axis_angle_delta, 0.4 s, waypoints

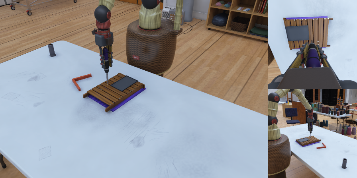R 596 81 198, 3 2 -100, 100 -7 3, 29. Base. Camera 1416 891 828, -65 -49 -58, -60 80 0

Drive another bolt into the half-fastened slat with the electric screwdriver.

position: -8.1 10.0 0.3; rotation: 0.67 0.73 0.17 0.2; gripper: 0.0
base: 0.0 0.0 0.0
